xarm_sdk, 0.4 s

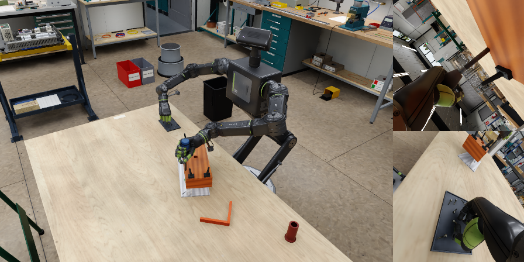R 415 -326 5, 1 4 -100, 32 95 4, 2, tips 18 35 107, 18 59 108, 6 44 74, -10 40 66, -21 39 60. L 664 292 224, 69 71 -15, -69 71 15, 0, tips 16 -43 124, 17 -53 123, 6 -42 80, -10 -38 77, -22 -36 74. Base. Camera 1193 1204 1103, -45 -69 -56, -84 54 2
right.set_servo_cartesian([415.5, -325.5, 5.3, 177.8, -0.2, 161.1])
right.set_gripper_position(16)
right.move_thumb(17.6, 34.7, 106.7)
right.move_index(18.4, 59.4, 107.9)
right.move_middle(6.0, 43.6, 74.3)
right.move_ring(-10.1, 40.0, 65.9)
right.move_little(-21.4, 38.6, 59.9)
left.set_servo_cartesian([664.4, 291.6, 224.0, 133.5, 77.7, 178.7])
left.set_gripper_position(0)
left.move_thumb(15.6, -43.4, 123.7)
left.move_index(16.7, -53.2, 123.4)
left.move_middle(5.8, -42.0, 79.6)
left.move_ring(-9.7, -38.1, 76.5)
left.move_little(-22.5, -36.4, 74.1)
base.move(0.0, 0.0, 0.0)

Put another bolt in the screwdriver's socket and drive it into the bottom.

right.set_servo_cartesian([415.3, -325.3, 2.1, 177.8, -0.1, 161.0])
right.set_gripper_position(11)
right.move_thumb(17.9, 35.5, 106.4)
right.move_index(18.3, 59.4, 107.9)
right.move_middle(6.0, 43.6, 74.5)
right.move_ring(-9.5, 40.3, 65.0)
right.move_little(-21.2, 38.6, 60.0)
left.set_servo_cartesian([671.7, 308.4, 210.9, 162.2, 69.6, 207.7])
left.move_thumb(17.4, -56.4, 118.8)
left.move_index(18.8, -40.9, 117.8)
left.move_middle(5.9, -43.3, 73.9)
left.move_ring(-9.7, -40.5, 65.8)
left.move_little(-20.7, -38.8, 59.6)
base.move(0.0, 0.1, 0.0)
